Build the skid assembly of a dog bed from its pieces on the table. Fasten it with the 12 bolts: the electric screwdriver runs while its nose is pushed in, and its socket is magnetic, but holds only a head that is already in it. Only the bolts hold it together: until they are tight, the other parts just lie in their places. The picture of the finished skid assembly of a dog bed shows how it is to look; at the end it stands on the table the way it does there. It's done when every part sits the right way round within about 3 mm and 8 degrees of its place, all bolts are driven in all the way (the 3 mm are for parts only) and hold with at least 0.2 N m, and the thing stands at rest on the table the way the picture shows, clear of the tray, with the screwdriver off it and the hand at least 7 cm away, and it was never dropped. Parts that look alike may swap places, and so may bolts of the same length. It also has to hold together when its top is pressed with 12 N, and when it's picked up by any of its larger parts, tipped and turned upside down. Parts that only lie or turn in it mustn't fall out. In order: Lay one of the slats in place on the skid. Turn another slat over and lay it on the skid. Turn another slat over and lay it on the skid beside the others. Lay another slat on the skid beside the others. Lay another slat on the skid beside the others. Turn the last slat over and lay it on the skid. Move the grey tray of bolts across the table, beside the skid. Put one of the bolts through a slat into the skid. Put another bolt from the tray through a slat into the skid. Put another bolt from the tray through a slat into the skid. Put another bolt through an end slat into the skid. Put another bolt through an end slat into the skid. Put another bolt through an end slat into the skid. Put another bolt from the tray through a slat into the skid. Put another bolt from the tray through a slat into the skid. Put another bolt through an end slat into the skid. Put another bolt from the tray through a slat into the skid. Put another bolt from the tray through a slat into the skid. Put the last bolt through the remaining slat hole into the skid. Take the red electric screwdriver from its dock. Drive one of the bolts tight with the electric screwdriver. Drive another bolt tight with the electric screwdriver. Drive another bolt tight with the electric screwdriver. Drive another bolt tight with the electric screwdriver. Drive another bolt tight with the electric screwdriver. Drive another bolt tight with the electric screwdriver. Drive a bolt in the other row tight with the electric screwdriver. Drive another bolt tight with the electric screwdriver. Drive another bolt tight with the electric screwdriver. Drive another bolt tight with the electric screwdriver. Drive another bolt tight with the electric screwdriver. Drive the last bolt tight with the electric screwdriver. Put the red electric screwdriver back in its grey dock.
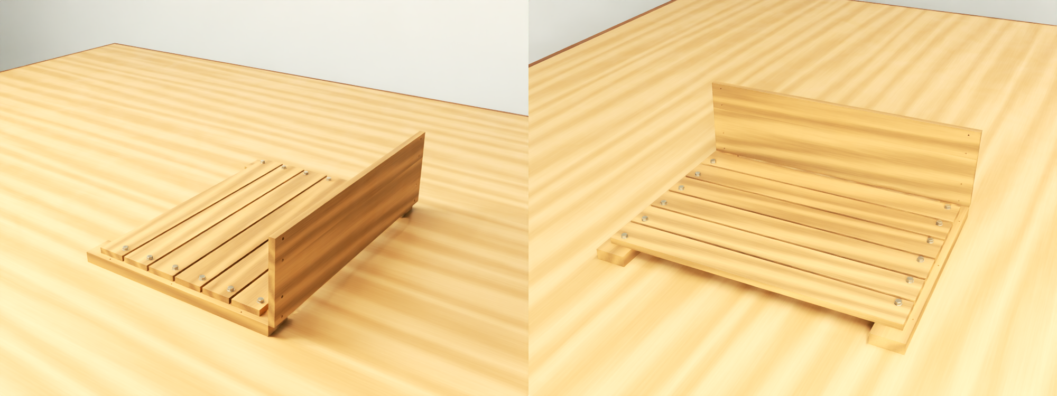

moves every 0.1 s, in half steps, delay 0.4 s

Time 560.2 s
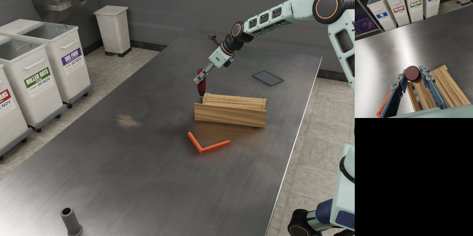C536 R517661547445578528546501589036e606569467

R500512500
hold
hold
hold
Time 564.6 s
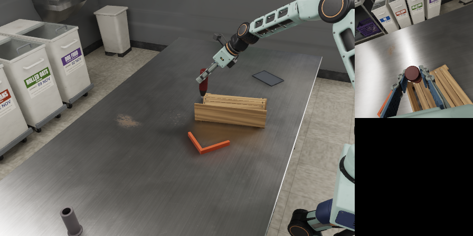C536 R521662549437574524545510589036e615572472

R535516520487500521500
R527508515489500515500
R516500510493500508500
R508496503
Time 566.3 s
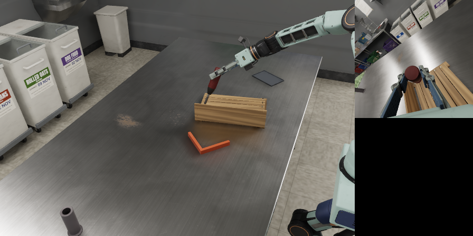C536 R534665557418556513539537584036e638587485

R500494500
R500488500
R486482497503500492500
R468478494508500482500
R453476489511500472500
R451474490515500469500
R452476492516500470500
R454480493518500472500
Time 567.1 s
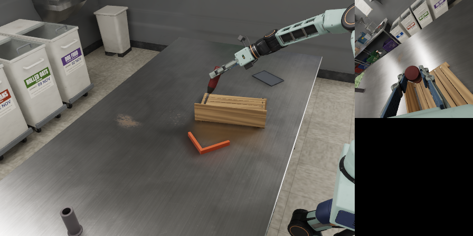C536 R532663557420559514540535585036e633583482

R460486495518500477500
R468494496515500480500
R482498498510500489500
hold
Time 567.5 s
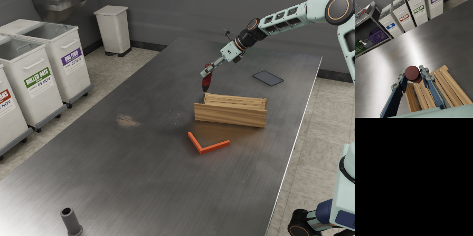C536 R523659555434572519545518587036e618575476

hold
hold
hold
hold
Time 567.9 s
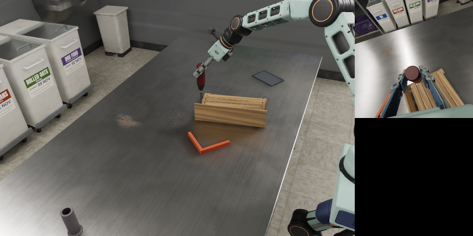C536 R516658554445579528546502589036e605572470

R500498500501500498500
hold
hold
hold
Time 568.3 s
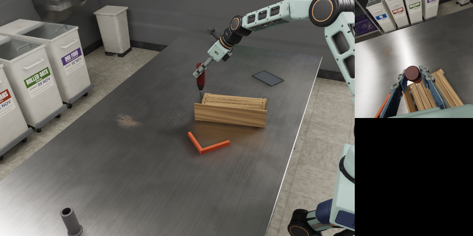C536 R516658554445578528546501589036e605572470

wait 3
R503496499
hold
R506500502
R507502504
R508504507
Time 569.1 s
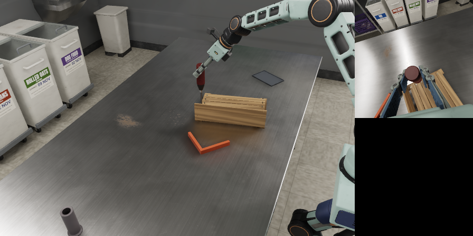C536 R516658554445579528546501589036e605572469

R508502507
R509504505
R508504503
R502504501
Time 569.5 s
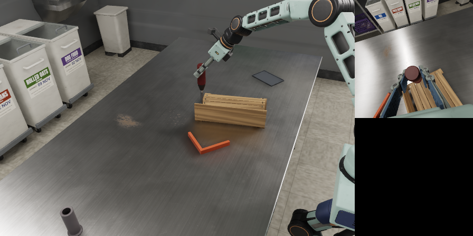C536 R517658555445579528546501589036e605572470

R501504498
R499506497
R501508498
hold
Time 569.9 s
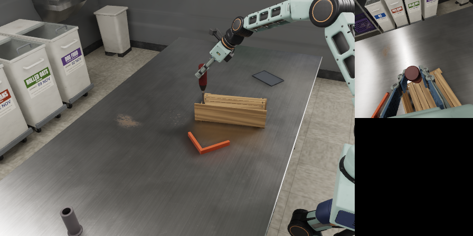C536 R518660556445579528546501589036e606573471

R500510500
R498512499
R499514497
R499516497
